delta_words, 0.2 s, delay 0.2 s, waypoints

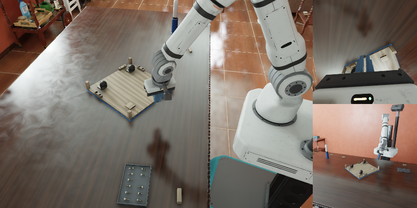R 6 672 750, -8 96 26, -94 2 -35, 6. Base. Camera 776, 0 68 73, 100 0 0

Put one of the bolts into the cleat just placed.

R right 9 down 2 away 61 tipnear 9 cw 15 tipright 2 close 1 B500500500
